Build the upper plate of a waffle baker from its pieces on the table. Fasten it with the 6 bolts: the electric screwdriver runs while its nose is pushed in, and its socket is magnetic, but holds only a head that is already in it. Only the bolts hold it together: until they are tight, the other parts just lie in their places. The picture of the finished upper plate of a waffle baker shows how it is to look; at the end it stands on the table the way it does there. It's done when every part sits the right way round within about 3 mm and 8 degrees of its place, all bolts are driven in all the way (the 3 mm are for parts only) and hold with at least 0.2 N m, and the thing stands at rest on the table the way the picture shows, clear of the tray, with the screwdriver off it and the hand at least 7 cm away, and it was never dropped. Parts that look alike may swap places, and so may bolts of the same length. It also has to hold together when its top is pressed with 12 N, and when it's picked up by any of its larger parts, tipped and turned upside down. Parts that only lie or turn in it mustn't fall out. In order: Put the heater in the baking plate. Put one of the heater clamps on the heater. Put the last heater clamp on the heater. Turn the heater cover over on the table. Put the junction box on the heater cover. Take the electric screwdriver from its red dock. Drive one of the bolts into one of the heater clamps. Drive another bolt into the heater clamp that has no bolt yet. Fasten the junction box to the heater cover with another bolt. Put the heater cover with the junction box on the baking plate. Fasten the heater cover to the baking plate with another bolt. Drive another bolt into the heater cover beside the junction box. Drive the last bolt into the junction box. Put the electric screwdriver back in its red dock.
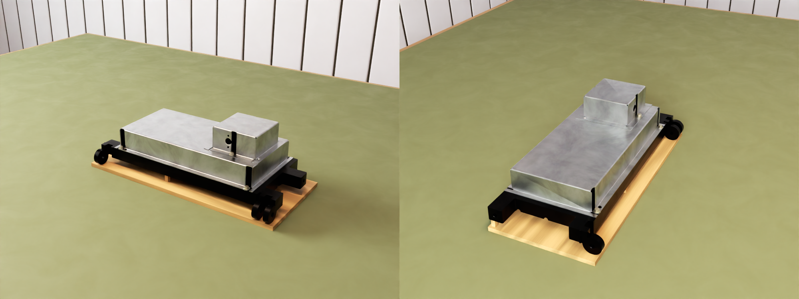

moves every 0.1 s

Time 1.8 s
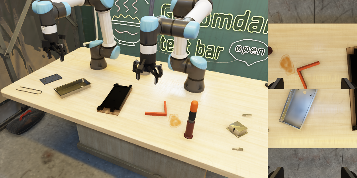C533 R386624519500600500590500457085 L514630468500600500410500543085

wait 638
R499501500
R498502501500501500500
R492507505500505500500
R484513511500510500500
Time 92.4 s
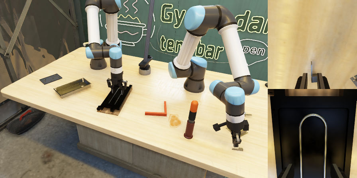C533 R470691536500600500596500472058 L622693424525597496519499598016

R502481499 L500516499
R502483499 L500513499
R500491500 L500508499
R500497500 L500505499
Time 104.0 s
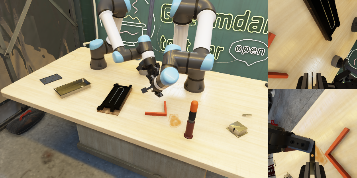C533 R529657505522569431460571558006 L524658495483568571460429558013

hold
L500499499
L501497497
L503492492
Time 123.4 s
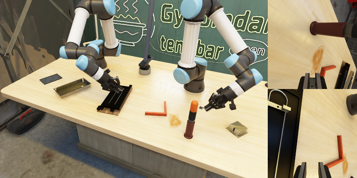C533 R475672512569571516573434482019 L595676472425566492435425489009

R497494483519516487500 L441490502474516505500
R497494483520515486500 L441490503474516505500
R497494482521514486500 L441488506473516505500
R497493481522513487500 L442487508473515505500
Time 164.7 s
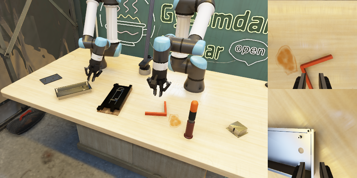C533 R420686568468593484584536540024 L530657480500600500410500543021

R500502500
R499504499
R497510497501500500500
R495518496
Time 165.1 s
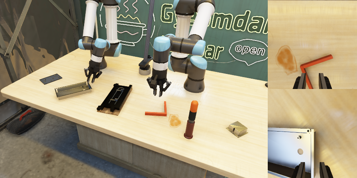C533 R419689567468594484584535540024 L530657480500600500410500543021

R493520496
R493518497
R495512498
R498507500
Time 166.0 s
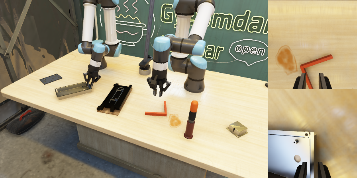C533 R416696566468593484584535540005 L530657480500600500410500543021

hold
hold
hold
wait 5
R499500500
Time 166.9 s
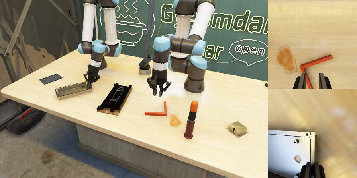C533 R416696566468593484584536540004 L530657480500600500410500543021

R499498500501500499500
R497490498503500495500
R495479497505500490500
R491467495507500485500
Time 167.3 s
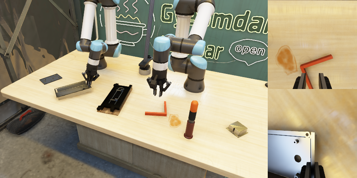C533 R416693566473595487586530541004 L530657480500600500410500543021

R488461494508500482500
R485459492509500480500
R484459491510500480500
R482462490510499480500
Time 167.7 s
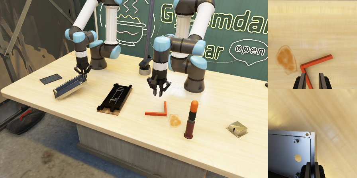C533 R409675563503600500590497543004 L530657480500600500410500543021

R479464490510499481500
R476467489510500481500
R474470487510500480500
R471473486510500480500
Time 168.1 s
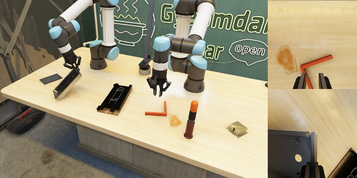C533 R400660558531594514584466542004 L530657480500600500410500543021

R468476486510500480500
R466482486510500481500
R462485483510500481500
R465490485509499483500
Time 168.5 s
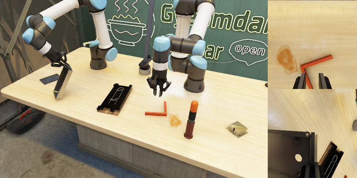C533 R385650552557578526570438535004 L530657480500600500410500543021

R471493487508499485500
R481497491505500491500
R491500495502500496500
R497502499501500499500
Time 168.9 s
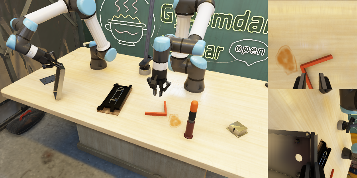C533 R376647548568566533559425530004 L530657480500600500410500543021

hold
R499502500
hold
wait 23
L499500500
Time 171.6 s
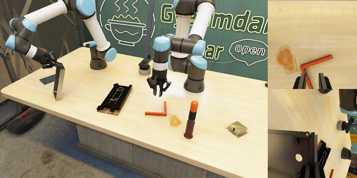C533 R376647548568566533559425530004 L530657480500600500410500543021

R500500500 L497500501500500501500
R500497500 L492499504501500503500
R503489499500500499500 L482497510501500507500
R508483497499499497500 L472495516501500511520
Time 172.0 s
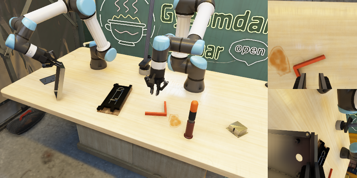C533 R377644547568565533558424530004 L524656483492600501410493543021

R517480493498497495500 L464493523502499515500
R526482489498496492500 L458491526503499517500
R533485486498495490500 L454490527503500518500
R535487484497494489500 L454490525503500518500
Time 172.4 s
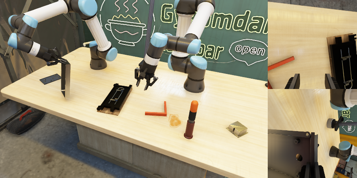C533 R389637542573558536546419536004 L506652494469595505414470541041

R537488483497493489500 L455490526503500519500
R536489484498494489500 L457491526503500519500
R535489486498494489500 L458491526503500519500
R531489487498495489500 L458492526504499519500
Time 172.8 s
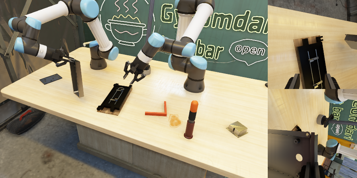C533 R405632536578548541529415544004 L487648505446584508425447539041

R526490489499496491500 L456491526504499519500
R519492492499497493500 L456491526503500519500
R510495496 L456491527503500519500
R503497499 L457490525503500519500
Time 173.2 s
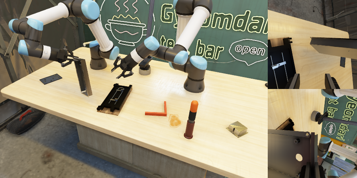C533 R411629533580542543521414546004 L468644516426566511440428535041

R500499500500500499500 L456490526503500519500
L456491527504500519500
R500500500 L456491527504500519500
L456490525503500519500
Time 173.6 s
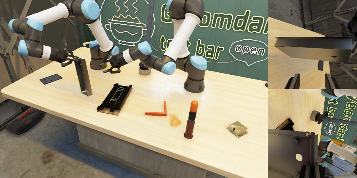C533 R412629533580542544520414546004 L449640528412545513461414532041

L456488525503500520500
R500499500500500499500 L458489525504500519500
L461493523503500517500
L465496519502500515500
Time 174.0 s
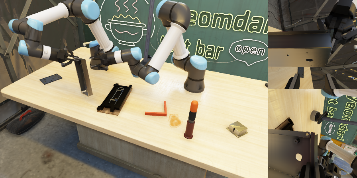C533 R412629533580541544520413546004 L431636538404523514482406528041

L474498514502501511500
L484499508
L493500502501500503500
hold
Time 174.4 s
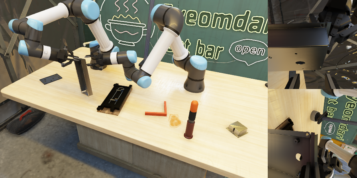C533 R412629533580541544520413546004 L425635541402515515489404526041

hold
R500500500 L500500500
hold
hold
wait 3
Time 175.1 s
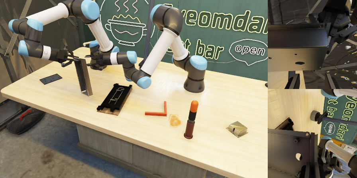C533 R412629533580541544520413546004 L425635541402515515490404526041

hold
hold
hold
hold
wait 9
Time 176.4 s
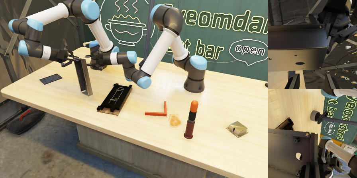C533 R412629533580541543520413546004 L425635541402515515490404526041

hold
L499499499500499500500
L497499498500498499500
L494498497501496498500
L491497496502493498500
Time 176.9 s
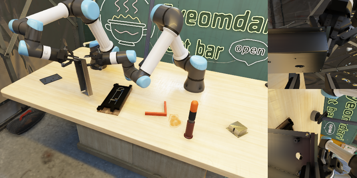C533 R412629533580541544520413546004 L424635540402516513488404525041

L492497496502494499500
L494498496501496499500
L496499497
hold
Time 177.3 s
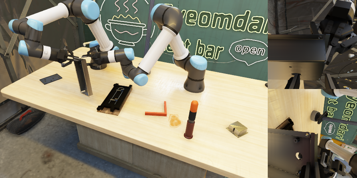C533 R412629533580542543520413546004 L421634538402517506485404523041

L500500499
L500500499500500500460
hold
L500500500
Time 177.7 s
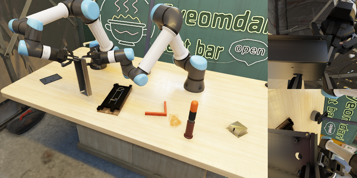C533 R411629533580542543520414546004 L421634538402518506484404522034

hold
hold
hold
hold
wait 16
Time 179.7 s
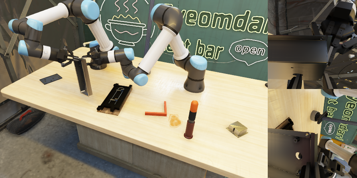C533 R412629533580541543519414546004 L421634538402518506484404522034

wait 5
R500501500501500500514
R500501500501500500510
hold
L500500500500500500500
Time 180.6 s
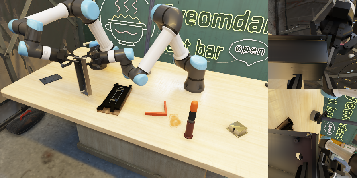C533 R412629533580541544519413546016 L421634538402517506484404522034

hold
hold
hold
R497498499
R492495497
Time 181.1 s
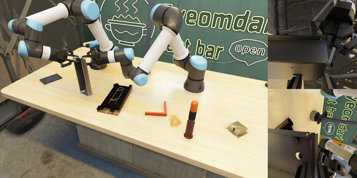C533 R411629533580541544519413545016 L421634538402518507484404522034

R486492493 L501499501
R481490490 L503499503
R484492492500500500500 L506501506501499500500
R489495495 L508503509503498499500
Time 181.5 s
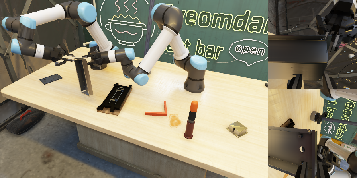C533 R404625529580541543520413546016 L422634540402518506484404521034

R495498497 L507506512508496496500
R498500499 L504510513513494494500
R500500500 L500512514516492493500
L497514514519491492500
